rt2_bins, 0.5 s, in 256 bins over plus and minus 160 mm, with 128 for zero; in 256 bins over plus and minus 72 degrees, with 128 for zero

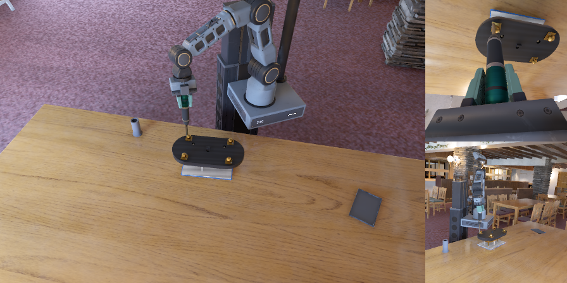R 190 -410 300, 20 -2 -98, 10 100 0, 30. Base. Camera 1112 -624 1088, -64 23 -73, 33 94 1

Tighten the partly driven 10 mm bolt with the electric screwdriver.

0 128 128 125 128 128 128 255 128 128 128
